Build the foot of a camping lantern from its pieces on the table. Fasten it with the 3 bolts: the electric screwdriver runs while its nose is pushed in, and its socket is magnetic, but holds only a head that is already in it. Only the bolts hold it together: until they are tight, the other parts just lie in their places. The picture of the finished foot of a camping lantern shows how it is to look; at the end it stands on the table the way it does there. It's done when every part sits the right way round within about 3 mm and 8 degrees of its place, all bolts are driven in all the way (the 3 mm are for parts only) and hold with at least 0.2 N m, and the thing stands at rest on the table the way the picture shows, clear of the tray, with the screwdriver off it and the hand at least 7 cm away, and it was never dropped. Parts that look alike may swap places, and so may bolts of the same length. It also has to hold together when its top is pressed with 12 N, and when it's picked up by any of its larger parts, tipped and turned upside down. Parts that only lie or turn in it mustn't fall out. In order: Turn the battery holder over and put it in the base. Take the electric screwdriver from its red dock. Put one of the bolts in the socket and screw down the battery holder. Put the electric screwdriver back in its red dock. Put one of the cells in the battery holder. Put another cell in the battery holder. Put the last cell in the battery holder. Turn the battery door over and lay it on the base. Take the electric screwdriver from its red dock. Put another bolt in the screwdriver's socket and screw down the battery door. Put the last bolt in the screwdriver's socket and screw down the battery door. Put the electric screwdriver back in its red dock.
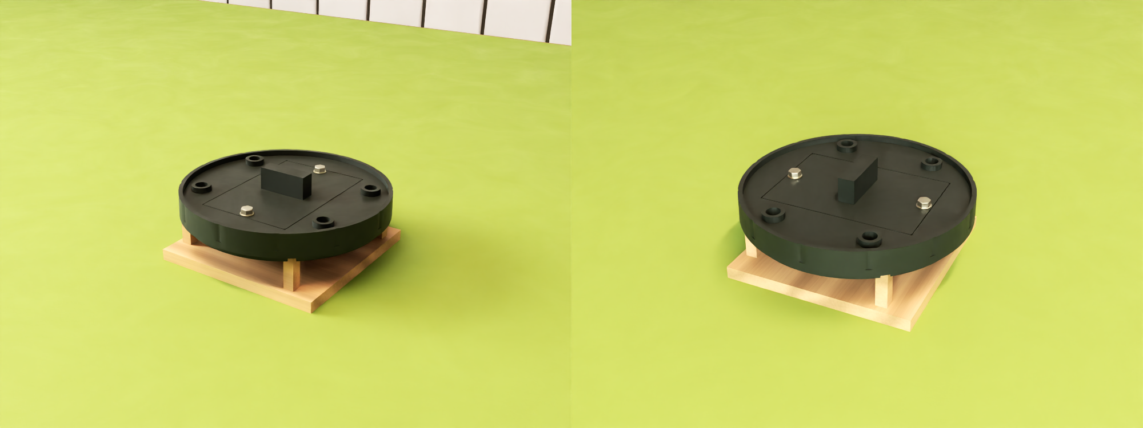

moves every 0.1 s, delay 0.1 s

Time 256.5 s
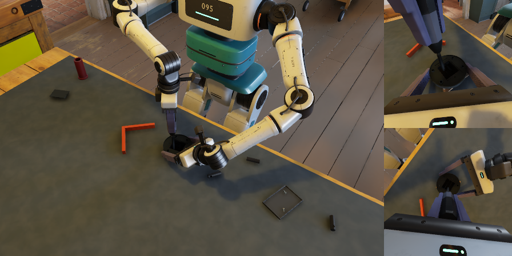C546 R481699441500600500503500400032e442626504 L484729443449556566579500561109e580658426

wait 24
R500501500
R500496500
R500490500
R501485500 L500500500
R501479499
R500480499
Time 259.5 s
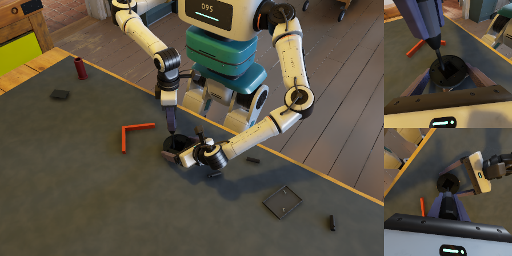C546 R481694441500600499503499400032e442623504 L484729443449556566579500561109e580658426

R500483499
R500487500
R500492500
hold
hold
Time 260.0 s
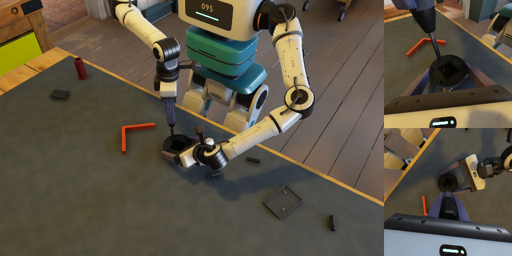C546 R481687440500600499503499400032e442620504 L484729443449556566579500561109e580658426

R500499500
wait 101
L500500500500500500519
hold
hold
hold
hold
hold
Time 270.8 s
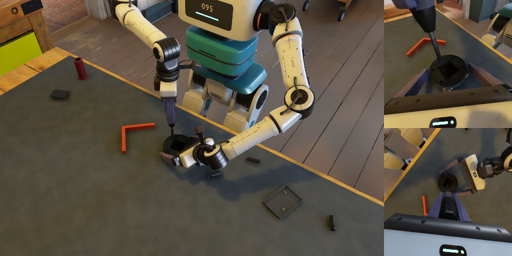C546 R481688440500600499503499400032e442620504 L484729443449556566579500561128e580658426

R500497500 L500499500
R501492500 L501497498
R500485501 L504494496
R495476505 L507489491
R487470510 L510483486
R475471517 L514479481500499498500
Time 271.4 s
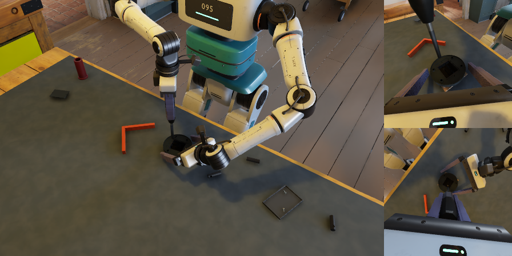C546 R480680442500600499503499400032e440615507 L486725440449556566579500561128e582656425

R465475523 L516478480500498495500
R461480526 L518481479500495488500
R460484525 L520487480499491480460
R460486526 L518493484498488475460
R460485527 L516498487497486473460
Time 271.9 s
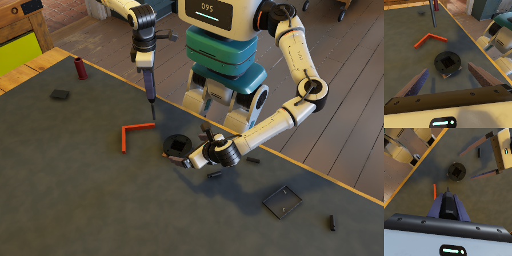C546 R460668455500600499503499400032e423611522 L496715428457568559570484569128e586645423

R461484527 L515499488496485474500
R462483526 L516499489495484474460e493475496
R461484526e483494532 L516500489493483475460
R459484526 L516500488492482476460
R459485525 L516499488491481477460
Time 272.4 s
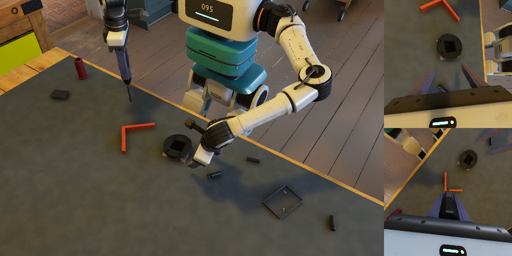C546 R438660470500600499503499400032e412609541 L504715422480589541532466589087e583632421

R459486524 L516499488489481478460
R459488526e491495532 L517499487488480479478
R461489529e493492535 L517499488487479481500
R463493532 L516500488486480483500
R464497535 L514502489487483485500
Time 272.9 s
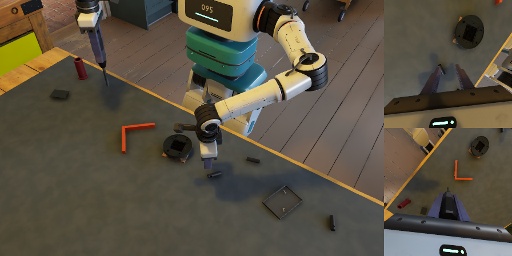C546 R416654485500600499503499400032e407608559 L513715415506598516484485598036e576624421

R465502538 L509508493490488489500
R466506540e495509539 L505513497494493494500
R470509540 L502512499498497498500
R474511540 L501509500
R475512541 L500505500500500500500
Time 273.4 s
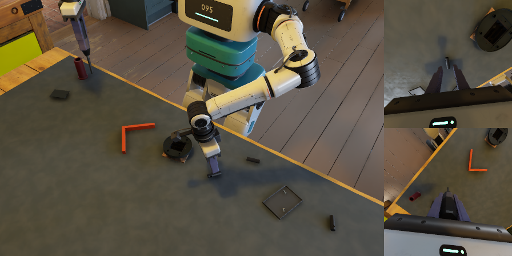C546 R398657507500600499503499400032e404615581 L517719412518598506467501595034e572624421

R475511542
R474511542
R474512543
R474513543
R475513541
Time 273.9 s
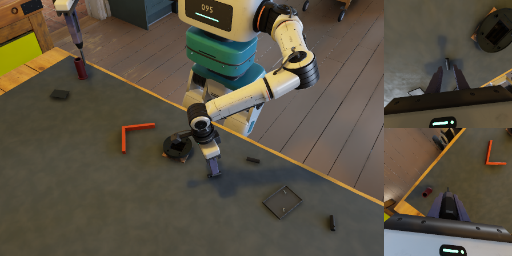C546 R384665531500600499503499400032e408623600 L517720412518598506467501595034e571625421

R475512539
R474510538
R476509536
R479509533
R484506524
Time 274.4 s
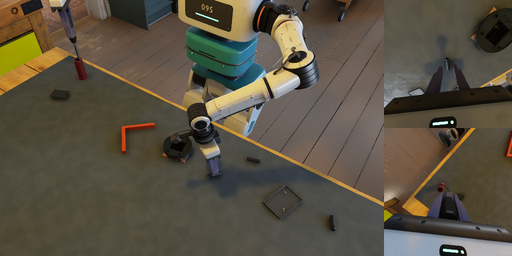C546 R370671553500600499503499400032e413628611 L517720412518598506467501595034e571625421

R490503514
R496500506
R499499502
hold
hold
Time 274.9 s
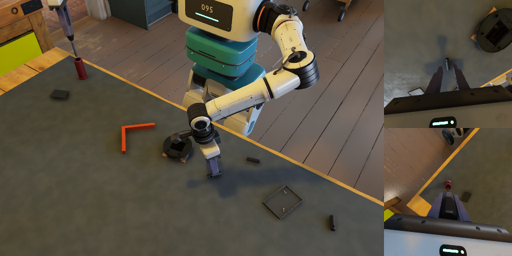C546 R366673559500600500503500400032e414628613 L517720412518598506467501595034e571625421

hold
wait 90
R501501500 L500502500500500500492
R501505500 L500505500
R501510500 L501509501500501500500e498501500
R501514501 L503514501500502500500
